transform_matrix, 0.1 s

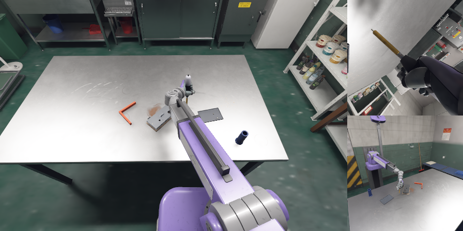R 734 45 177, 32 -94 -14, 87 35 -35, 0, tips 36 66 101, 19 31 74, 5 29 74, -8 26 69, -20 27 69. Base. Head 1 55. Camera 29 173 894, 57 1 -82, 2 -100 0
matrix: -0.373 0.870 0.323 0.734 0.008 0.351 -0.936 0.045 -0.928 -0.346 -0.137 0.177; gripper: 0.000; thumb: 0.036 0.066 0.101; index: 0.019 0.031 0.074; middle: 0.005 0.029 0.074; ring: -0.008 0.026 0.069; little: -0.020 0.027 0.069
base: 0.000 0.000 0.000
head: 0.017 0.960

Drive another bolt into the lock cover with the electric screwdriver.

matrix: -0.290 0.830 0.476 0.731 -0.027 0.490 -0.871 0.086 -0.957 -0.265 -0.119 0.186; thumb: 0.034 0.070 0.099; index: 0.020 0.029 0.064; ring: -0.009 0.028 0.052; little: -0.018 0.027 0.051
head: 0.016 0.960
